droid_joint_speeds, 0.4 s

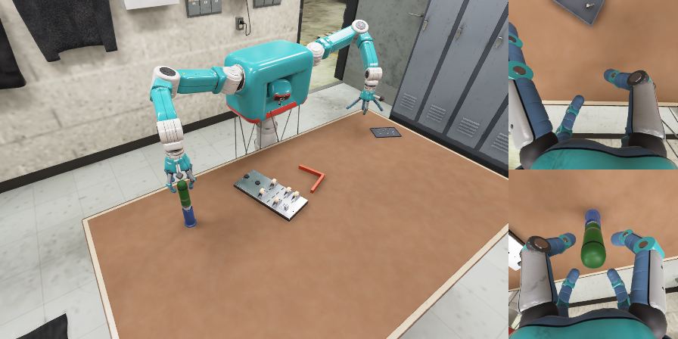R joints 71 107 -83 74 -70 82 -42, 342 -695 217, -1 0 -100, -91 -41 1, 63, tips 0 -38 123, 39 0 123, 0 39 123, -38 0 123. L joints 67 104 -90 124 -91 59 -15, 316 467 91, 1 0 -100, 66 -75 1, 42, tips 0 28 124, 96 0 108, 0 -28 123, -92 0 112. Torso joints 409. Base. Camera 1071 -954 895, -60 48 -65, 63 78 0

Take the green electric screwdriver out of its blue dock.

[-0.23, -0.08, -0.11, 0.04, 0.08, -0.36, -0.01, 0.50, 0.000, 0.000, 0.000, 0.000, 0.000, 0.000, 0.000, 0.000, 0.000, 0.000, 0.000, 0.000, 0.00, 0.00, 0.00, 0.00, 0.00, 0.00, 0.00, 0.67, 0.000, 0.000, 0.000, 0.000, 0.000, 0.000, 0.000, 0.000, 0.000, 0.000, 0.000, 0.000, 0.000, 0.000, 0.000, 0.000]
